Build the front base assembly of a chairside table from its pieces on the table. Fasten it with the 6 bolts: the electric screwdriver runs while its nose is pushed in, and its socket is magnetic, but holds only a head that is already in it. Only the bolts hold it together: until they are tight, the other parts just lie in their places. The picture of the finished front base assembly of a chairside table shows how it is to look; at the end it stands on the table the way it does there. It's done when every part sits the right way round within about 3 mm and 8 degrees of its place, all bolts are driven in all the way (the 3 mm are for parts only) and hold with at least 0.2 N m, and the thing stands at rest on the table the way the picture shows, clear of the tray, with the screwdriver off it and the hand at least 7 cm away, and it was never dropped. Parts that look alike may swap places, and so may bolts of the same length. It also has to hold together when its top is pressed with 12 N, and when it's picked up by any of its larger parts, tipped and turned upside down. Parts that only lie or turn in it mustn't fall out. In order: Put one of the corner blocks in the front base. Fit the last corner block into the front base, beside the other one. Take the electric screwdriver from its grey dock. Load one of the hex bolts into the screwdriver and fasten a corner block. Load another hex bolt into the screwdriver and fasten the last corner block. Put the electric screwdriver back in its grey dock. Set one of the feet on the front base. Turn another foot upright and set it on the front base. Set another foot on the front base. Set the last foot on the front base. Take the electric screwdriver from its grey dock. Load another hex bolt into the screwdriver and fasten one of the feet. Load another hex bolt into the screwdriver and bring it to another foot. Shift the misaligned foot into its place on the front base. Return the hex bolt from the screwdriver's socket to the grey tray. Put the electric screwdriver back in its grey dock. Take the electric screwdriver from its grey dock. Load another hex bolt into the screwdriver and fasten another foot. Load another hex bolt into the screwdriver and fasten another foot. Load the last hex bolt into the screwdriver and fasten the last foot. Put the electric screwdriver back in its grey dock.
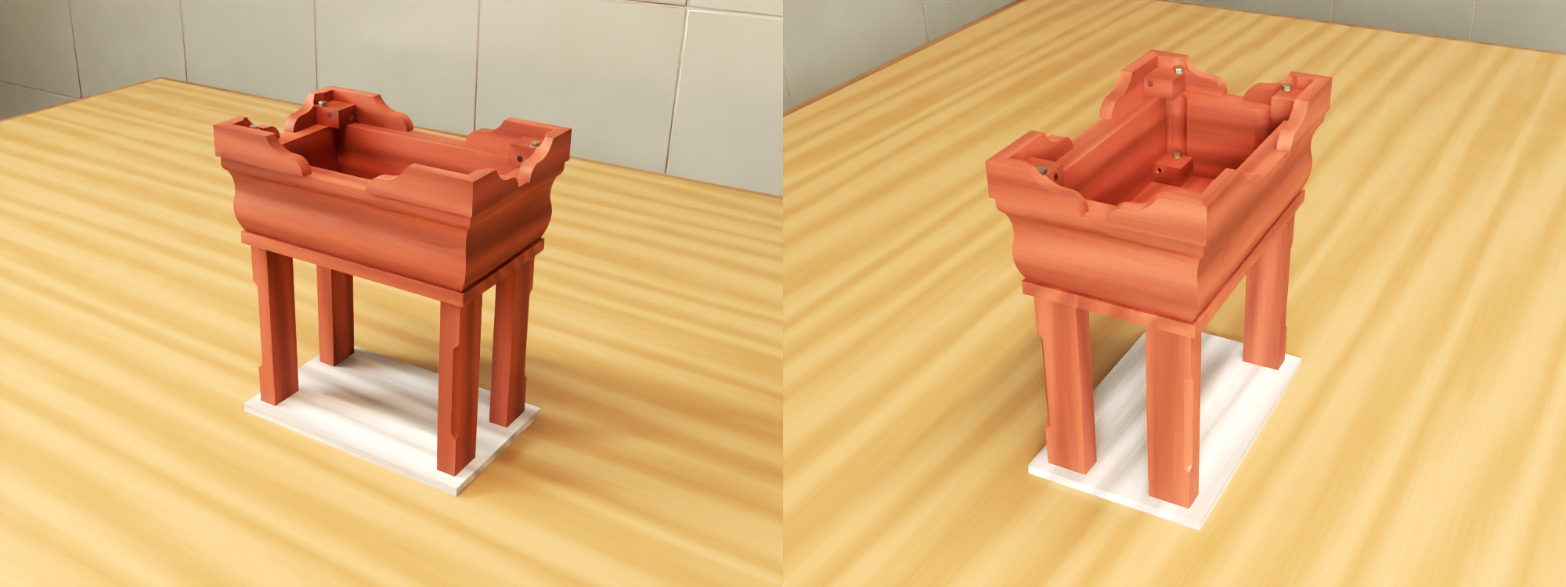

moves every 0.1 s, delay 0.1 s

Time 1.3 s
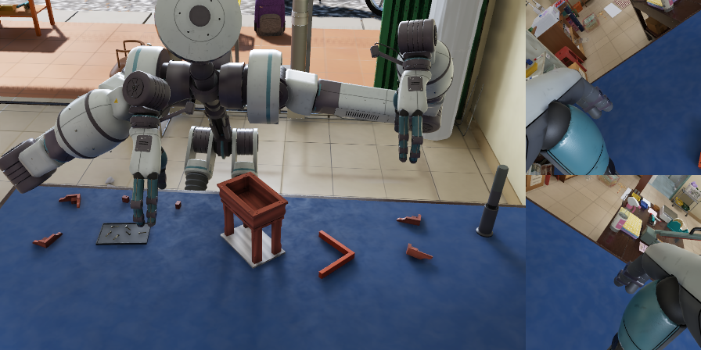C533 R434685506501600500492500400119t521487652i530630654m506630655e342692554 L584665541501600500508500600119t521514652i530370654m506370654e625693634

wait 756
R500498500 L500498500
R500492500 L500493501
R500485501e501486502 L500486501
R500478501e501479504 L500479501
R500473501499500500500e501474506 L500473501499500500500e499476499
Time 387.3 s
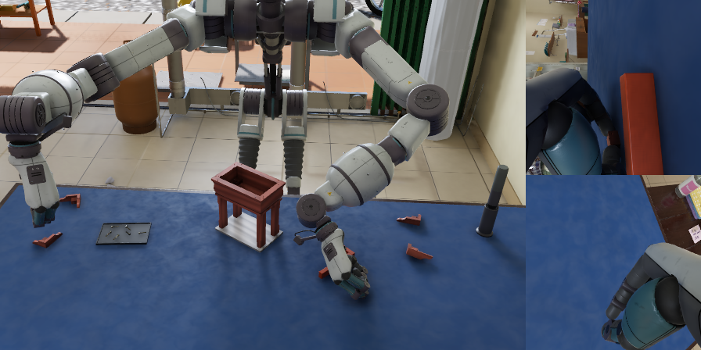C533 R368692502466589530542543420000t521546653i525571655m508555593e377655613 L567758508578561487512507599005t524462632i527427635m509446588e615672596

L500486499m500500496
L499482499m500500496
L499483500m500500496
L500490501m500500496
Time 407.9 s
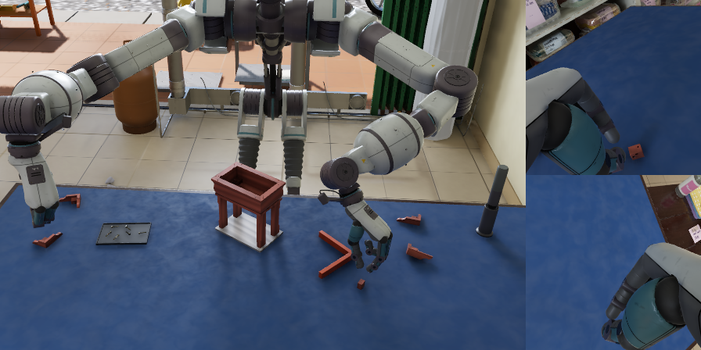C533 R368692502466589531542543420000t521546653i525571655m508555593e377655613 L565746515492597479413503549008t521462653i523421654m509446592e635664606

Lm500499501
hold
hold
hold
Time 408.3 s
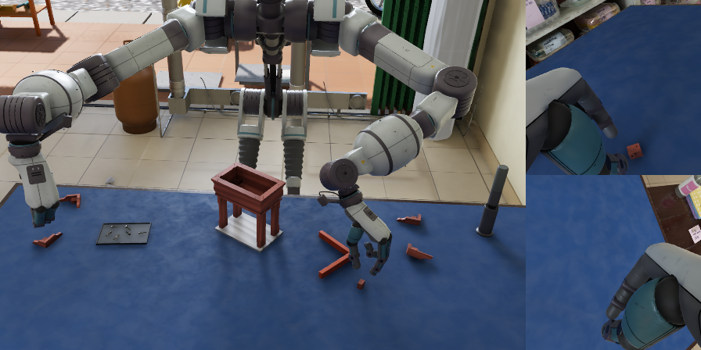C533 R368692502466589530542543420000t521546653i525571655m508555593e377655613 L565746515492598479413503549013t521465653i523418655m509445593e634663606

hold
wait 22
L499504498
L498509495501499499500
L497514492
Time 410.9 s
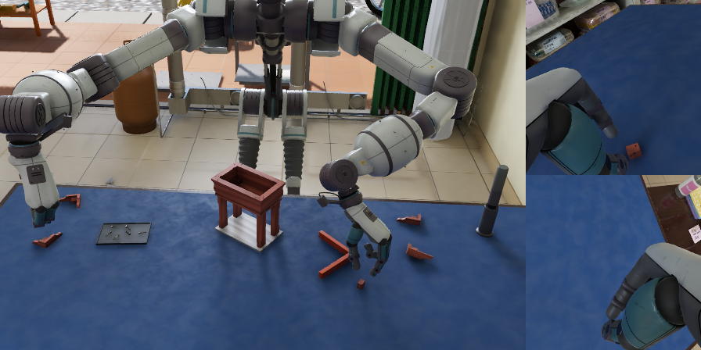C533 R368692503466589530542543420000t521546653i525571655m508555593e377655613 L565747515492598480413503549013t521465653i523418655m509445593e633664606

L496515491
L497514493
L498510495
L498507497
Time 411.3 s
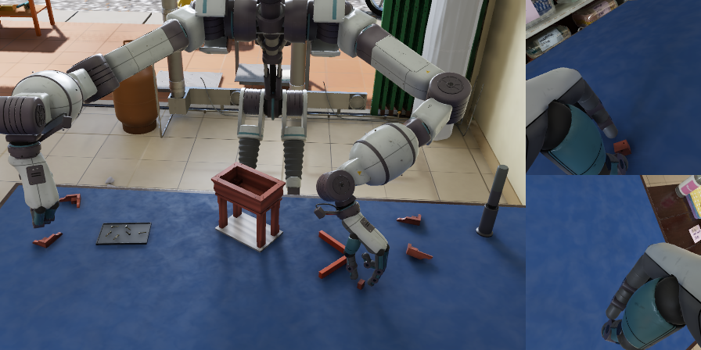C533 R368692502466589530542543420000t521546653i525571655m508555593e377655613 L564753512493598481413503548013t521465653i523418655m509445593e630667604

L498505498
hold
hold
Lt500499500i500501500
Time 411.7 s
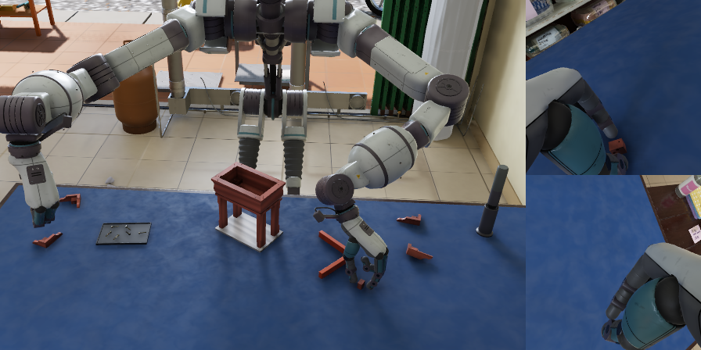C533 R368692502466589530542543420000t521546653i525571655m508555593e377655613 L563754511493598480413504549013t521465653i523418655m509445593e629668603

L501500500t500496500i500505500
Lt500495500i501505500e499497498
Li501506500
Lt500496500i501506500
L500500500t500497500i500505500
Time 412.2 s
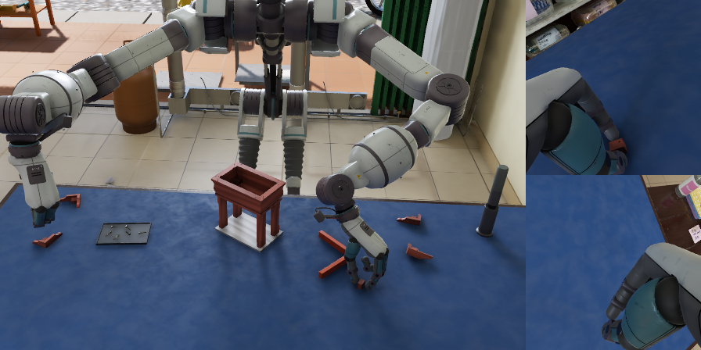C533 R368692502466589530542543420000t521546653i525571655m508555593e377655613 L563754511493598480413504548005t521460653i524424655m509445593e629667603

Lt500497500i500506500
Lt500496500i501506500
Lt500499500i500503499
Lt501495499i501505498m500500498
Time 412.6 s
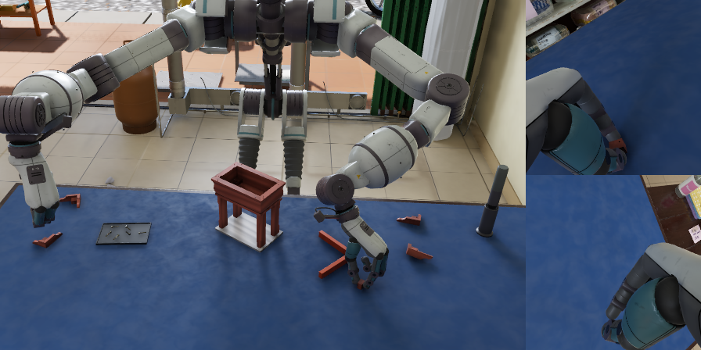C533 R368692502466589530542543420000t521546653i525571655m508555593e377655613 L563754511493598480413504548001t521458653i524429656m509445593e629667603

Lt501492497i501508496m500501496
Lt501491497
Lt501490497i502509497m500500496
L500494500m500500496
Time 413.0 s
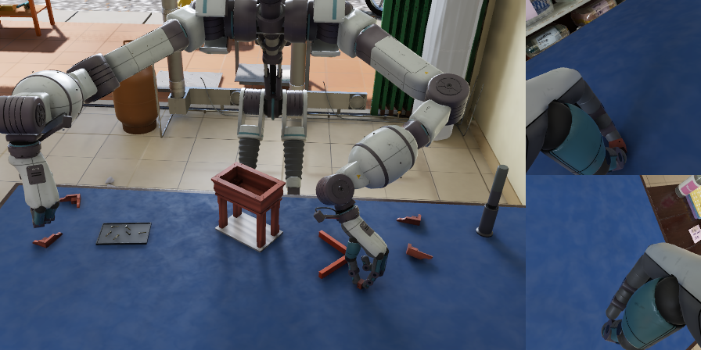C533 R368692502466589530542543420000t521546653i525571655m508555593e377655613 L563754511493598480413503548000t522456652i525431654m509446589e629667603

L500487500i501507498m500500496
L500482500m500500496
L500482500m500500496
L500488500m500500496
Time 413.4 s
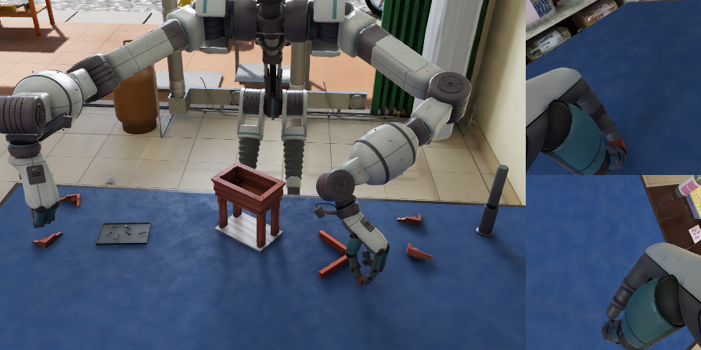C533 R368692502466589530542543420000t521546653i525571655m508555593e377655613 L563749511493598480413504549000t521456652i525431654m509446584e630665603

Lm500500496
Lm500499497
L500500500m500499498
Lm500499499
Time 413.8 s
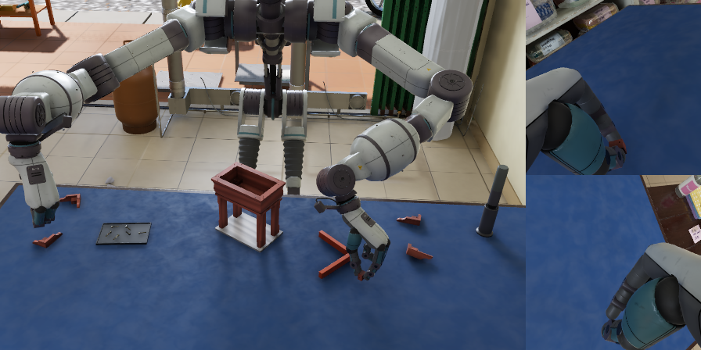C533 R368692502466589530542543420000t521546653i525571655m508555593e377655613 L563747511493598480413504548000t521456652i525431654m509445579e631665604

Lm500499499
Lt502492498
hold
hold
hold
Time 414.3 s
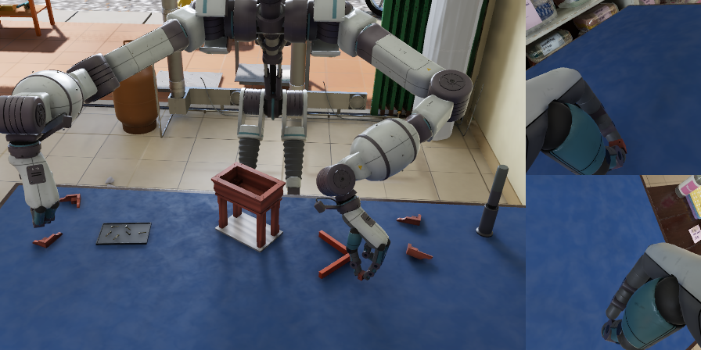C533 R368692502466589530542543420000t521546653i525571655m508555593e377655613 L563747511493598480413504548000t522455652i525431654m509444579e631665604

hold
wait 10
Li501507498
hold
hold
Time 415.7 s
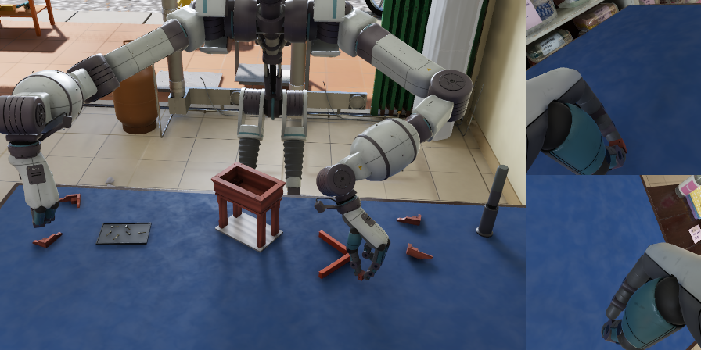C533 R368692502466589530542543420000t521546653i525571655m508555593e377655613 L563747511493598480413504548000t522455652i524431655m509444579e631665604

hold
hold
hold
hold
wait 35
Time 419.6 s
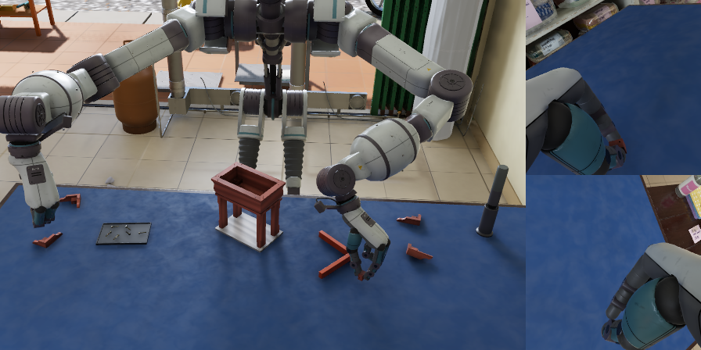C533 R368692502466589530542543420000t521546653i525571655m508555593e377655613 L563747511493598480413504548000t522455652i524431655m509444579e631665604

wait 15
Lt502493498
hold
hold
hold
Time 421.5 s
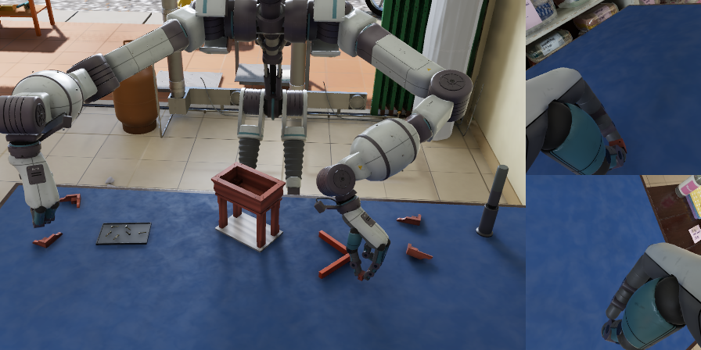C533 R368692502466589530542543420000t521546653i525571655m508555593e377655613 L563747511493598480413504548000t522455653i525431654m509444579e631665604

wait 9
Lt501492498
hold
hold
hold
hold
hold
hold
hold
hold
L500497500t500493498
L498485501501500501500e501490499
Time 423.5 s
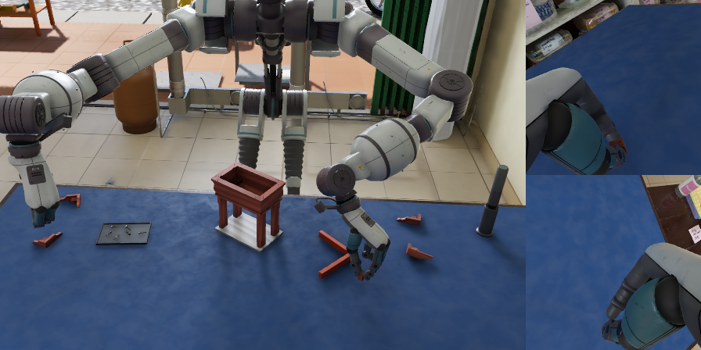C533 R368692502466589530542543420000t521546653i525571655m508555593e377655613 L563747511493598480413504548000t522455653i525431655m509444579e631665604

L495470503503500502500
L490456506505500505500
L487452511508500508500e507480501
L484448512510500511500
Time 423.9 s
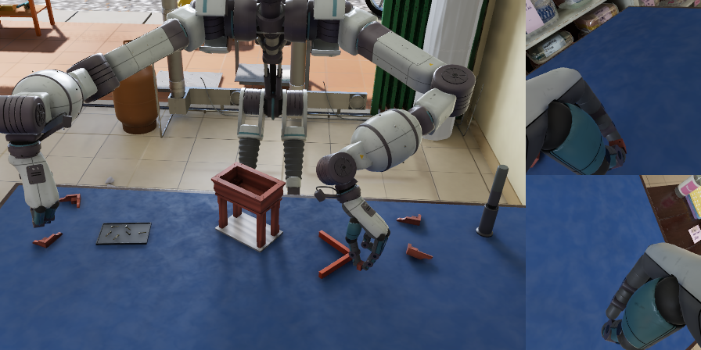C533 R368692502466589531542543420000t521546653i525571655m508555593e377655613 L560734513488598485412497548000t522455653i524431655m509444579e633658604

L483449513512500512500
L481451513513500513500e502482499
L479454514513500513500t502493498
L473458518513500513500
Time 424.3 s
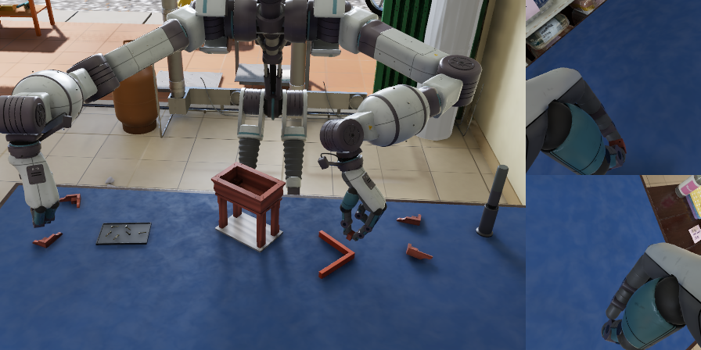C533 R368692502466589530542543420000t521546653i525571655m508555593e377655613 L553714519472596500415475546000t522455653i525431655m509444579e634651604

L467466523512500512500e494491494
L461475526510500511500t501492498i501508498
L458484528509500509500
L455492530507500507500
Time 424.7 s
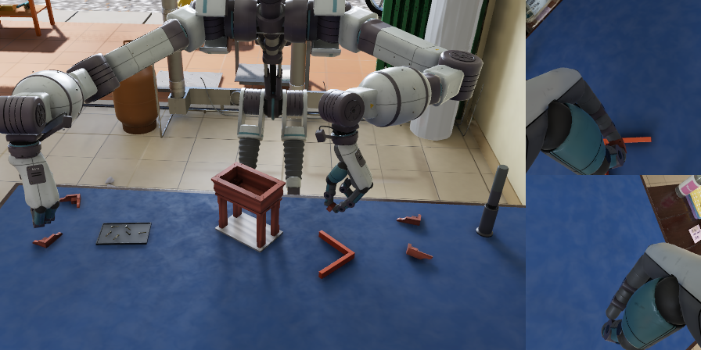C533 R368692502466589530542543420000t521546653i525571655m508555593e377655613 L538701530457590513420456540000t522455653i524431655m509444579e631649601

L453497531505500506500e485503489
L452500533502500504500
L453499534500500501500
L453500535497500499500
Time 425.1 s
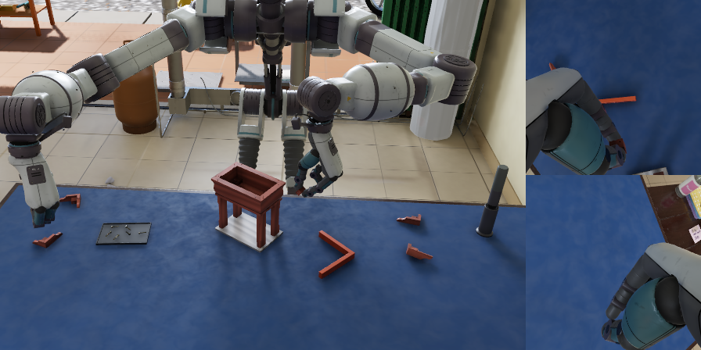C533 R368692502466589531542543420000t521546653i525571655m508555593e377655613 L520699543452586517423449538000t522455653i524431655m509444579e624650596

L452500535496500498500e470499481
L451501535495500496500
L452500533494500495500
L452499533493500495500e455484478
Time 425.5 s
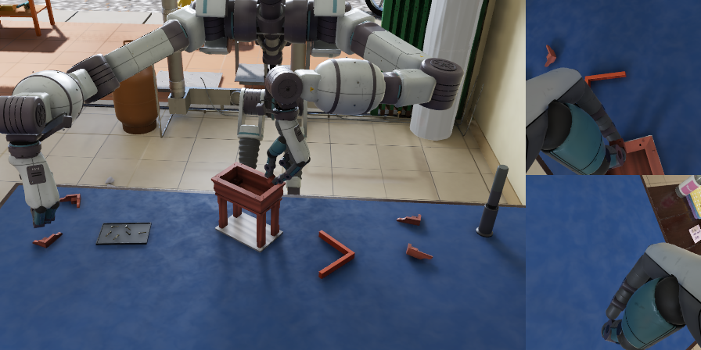C533 R368692502466589531542543420000t521546653i525571655m508555593e377655613 L500700557455589510421455541000t522455653i524431655m509444579e610650588

L455502533493500495500e454476479
L461511527494500495500
L470524519496500496500
L480530507497500498500e475513493
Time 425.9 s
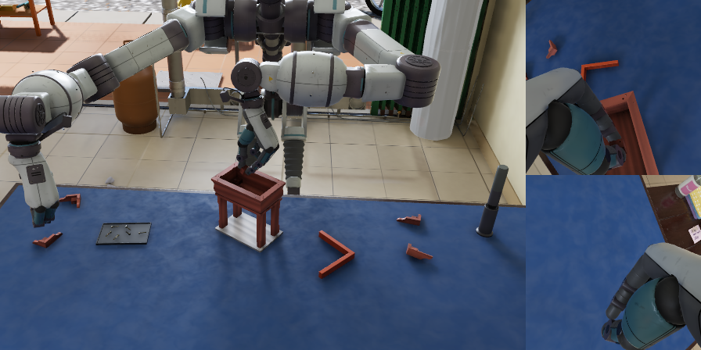C533 R368692503466589531542543420000t521546653i525571655m508555593e377655613 L484703569462592501418465545000t522455653i524431655m509444579e592646581

L489532501
L494529500500500500500
L497523501i501509497
L498513501
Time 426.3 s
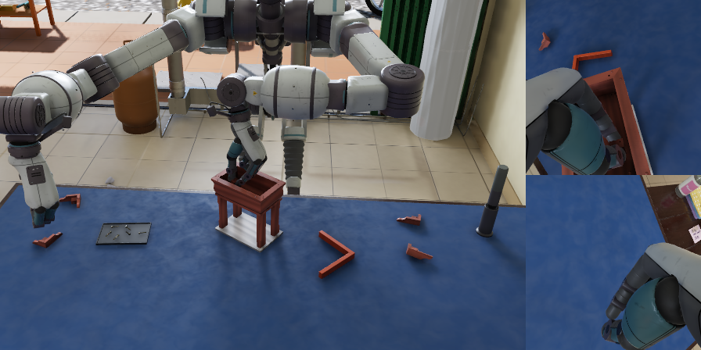C533 R368692502466589530542543420000t521546653i525571655m508555593e377655613 L479715569463593500417467545000t522455653i524431655m509444579e588652580

hold
hold
hold
hold
hold
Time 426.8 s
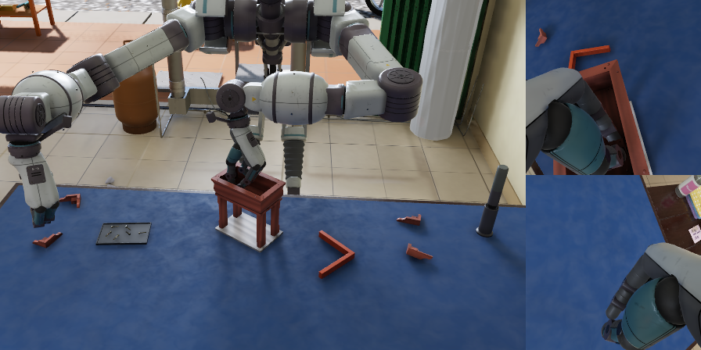C533 R368692502466589530542543420000t521546653i525571655m508555593e377655613 L479717570463593500417467545000t522455653i524431655m509444579e588653581

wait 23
L498502499
L497503499499500500500
L496504500
L496504500
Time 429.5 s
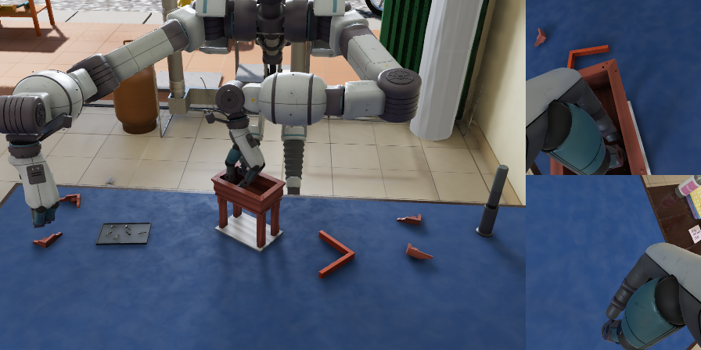C533 R368692502466589530542543420000t521546653i525571655m508555593e377655613 L478718569463593499417467546000t522455653i524431655m509444579e587654580

L496504500
L497504500e496498499
L499503500499500500500
L500502500
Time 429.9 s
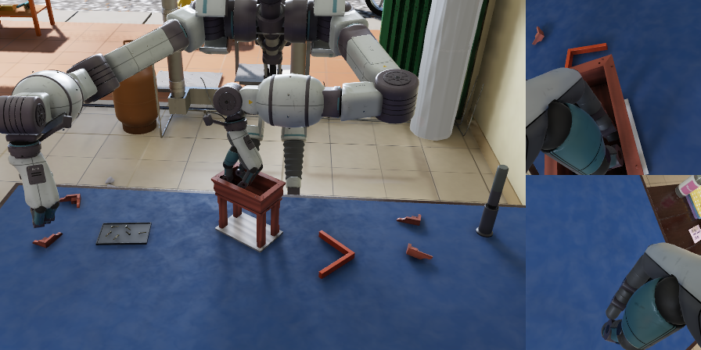C533 R368692502466589530542543420000t521546653i525571655m508555593e377655613 L476719569463593499417467546000t522455653i524431655m509444579e586653580

L500502500t501491497
L500502500
L500502500
L500502500
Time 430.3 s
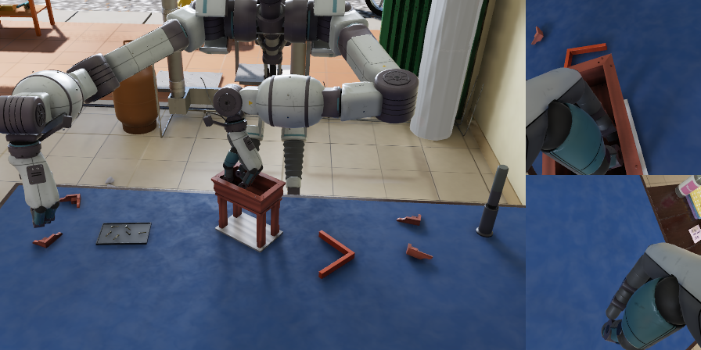C533 R368692502466589530542543420000t521546653i525571655m508555593e377655613 L476720569463593498417468546000t522455653i524431655m509444579e586654580

hold
L500502500
hold
L500502500
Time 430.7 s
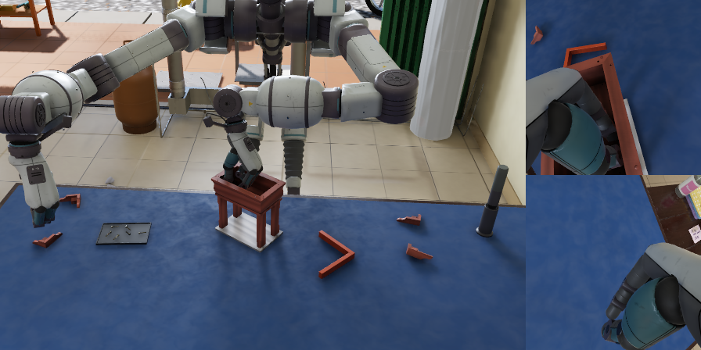C533 R368692502466589530542543420000t521546653i525571655m508555593e377655613 L477721569463593498417468546000t521455653i524431655m509444579e586654580

L500500500
hold
hold
hold
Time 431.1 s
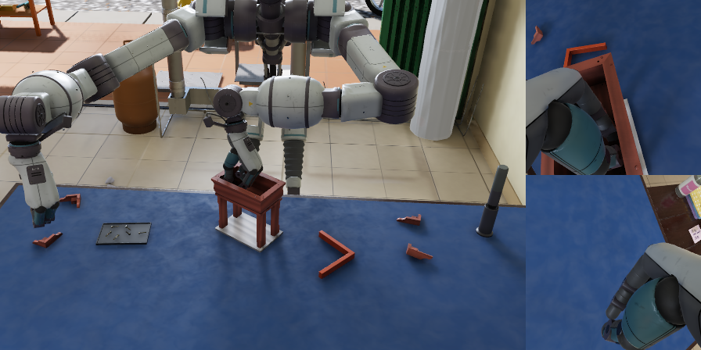C533 R368692502466589530542543420000t521546653i525571655m508555593e377655613 L477721569463593498417468546000t521455653i524431655m509444579e586654580

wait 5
Lt502491497
hold
Lt501494498i501506498
L499500500t500499500i500501500
Lt500501500i500499500
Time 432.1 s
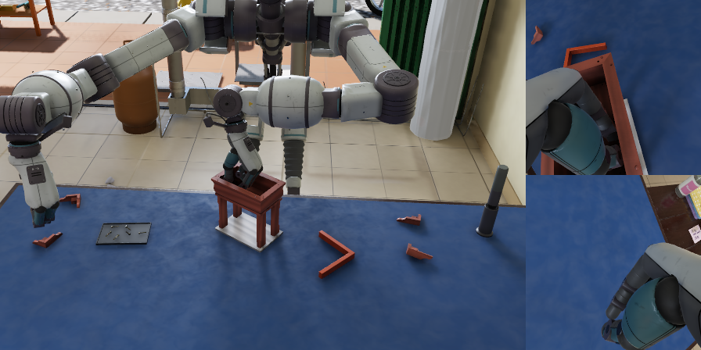C533 R368692502466589530542543420000t521546653i525571655m508555593e377655613 L477721569463593498417468546000t522455653i524431655m509444579e586654580

hold
L500501500t500501500i500499500
Li500499500
Lt500504500i499495500
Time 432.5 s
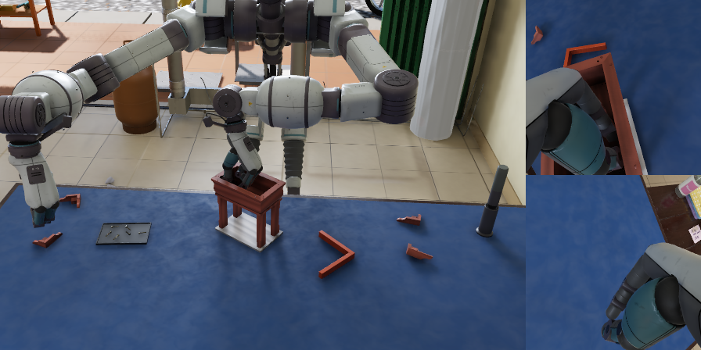C533 R368692502466589530542543420000t521546653i525571655m508555593e377655613 L476721569463593498417468546000t521457653i524430655m509444579e586654580

Lt500504500i499494500
Li499494500
Lt500501500i499494501
L500500500t500499500i499495501
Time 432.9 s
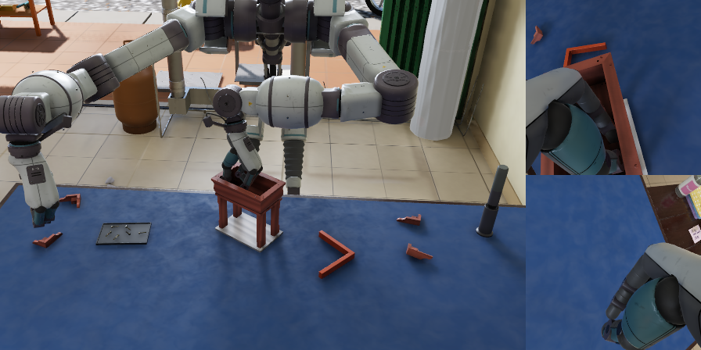C533 R368692503466589530542543420000t521546653i525571655m508555593e377655613 L476721569463593498417468546005t521461653i524427654m509444579e586654580

L500498500i499495501
L500495500
L500493500t500498500
L500493500t500499500m500502503
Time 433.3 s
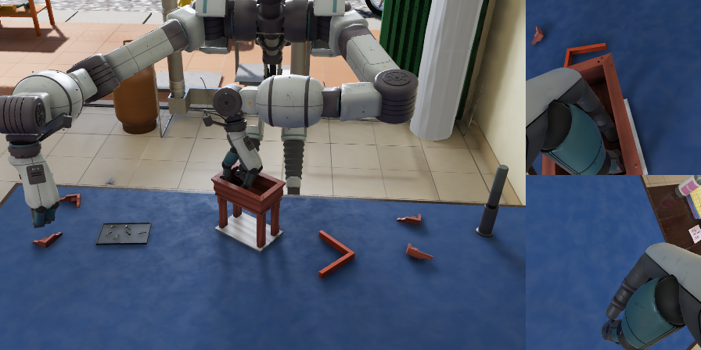C533 R368692502466589530542543420000t521546653i525571655m508555593e377655613 L476719569463593498417468546006t521460653i523423655m509444579e586654580

L500493500i500501500m500501504
L501493499t500499500i500503500m500501514
L503494499t500496500i501506500
L506496498500500499500i501506500
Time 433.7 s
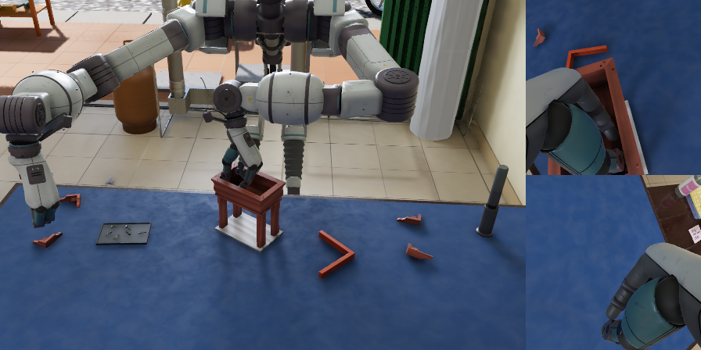C533 R368692502466589530542543420000t521546653i525571655m508555593e377655613 L477716569463593498417468546003t521459653i524424655m509446588e586652580

L509498496497499498500t500496500
L510501494494499497500i500504499m500500499
L509505494491499496500t501494499i501507498m500500496
L507508495491499495500t501492498i501509497
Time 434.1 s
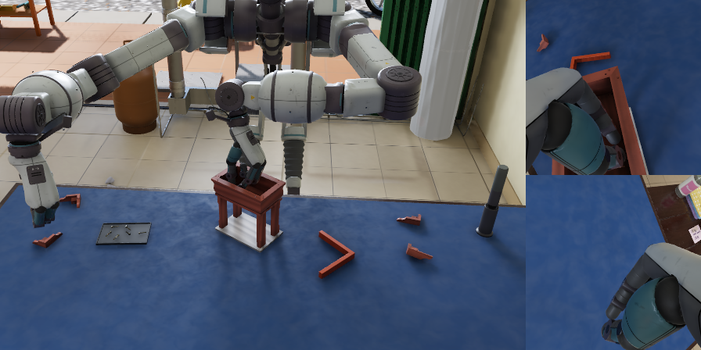C533 R368692502466589530542543420000t521546653i525571655m508555593e377655613 L480716567465594493416472547000t521454653i524430655m509446592e587651580

L504511498492499495500t500501501i500498501m500500502e491498498
L501510500493499496500
L498506501
L497502502t500501500
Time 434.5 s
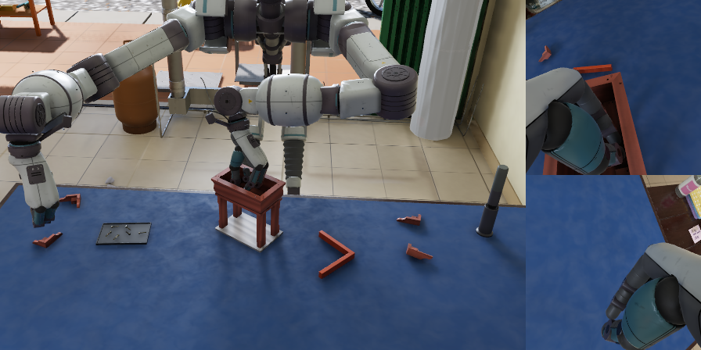C533 R368692502466589530542543420000t521546653i525571655m508555593e377655613 L482720566471594482414483548000t521454654i525430655m509446593e584651579

L496499502
L496498503
L496499504501500501500
L496499504501500502500
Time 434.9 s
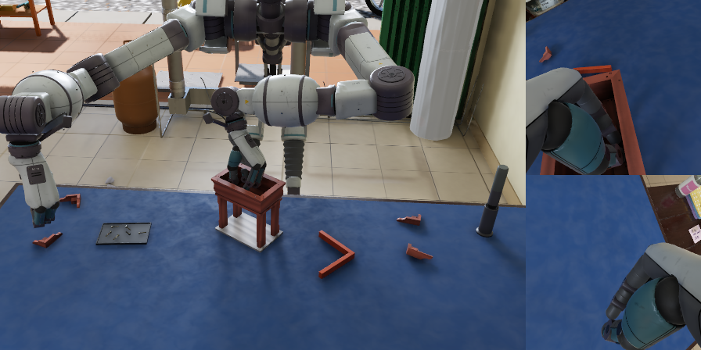C533 R368692502466589530542543420000t521546653i525571655m508555593e377655613 L480719567471594482414483548000t521454653i525430655m509446593e582651579

L497499503501500502500
L497498502501500502500
L496498503502500502500
L495499504502500503500
